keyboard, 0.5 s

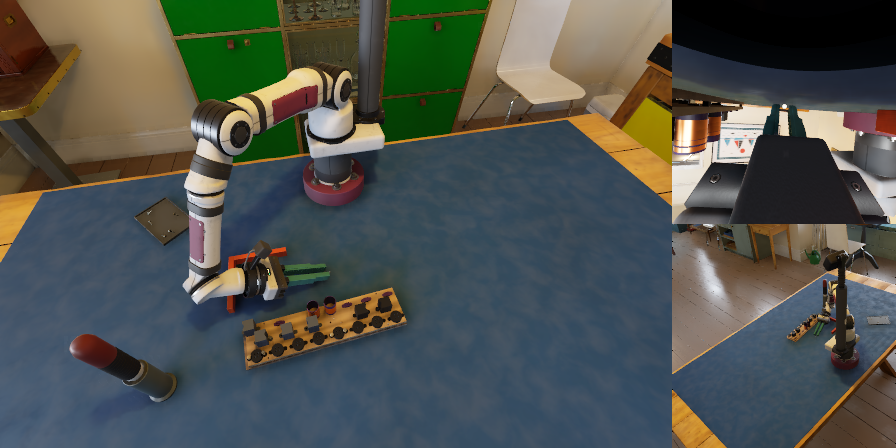R -50 600 363, 84 42 34, -38 0 92, 12. Camera 614, -2 77 64, 100 3 0

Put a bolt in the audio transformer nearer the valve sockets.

> f1 x12
